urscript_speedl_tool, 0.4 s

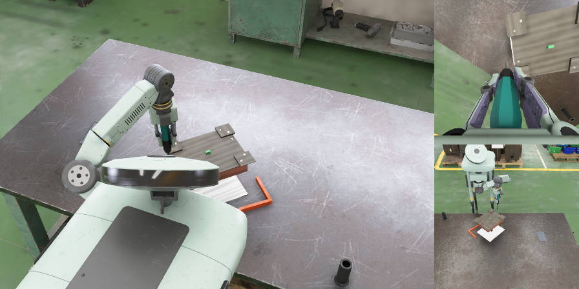R -181 1110 1194, 1 100 -1, 97 0 24, 27. Base. Camera 1448, -1 69 73, 100 1 0

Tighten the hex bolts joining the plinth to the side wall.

speedl(in_tool([-0.005, 0.051, 0.002, 0.00, 0.00, 0.14]), a=5)
rq_move(255)
set_base([0.000, 0.000, 0.000])
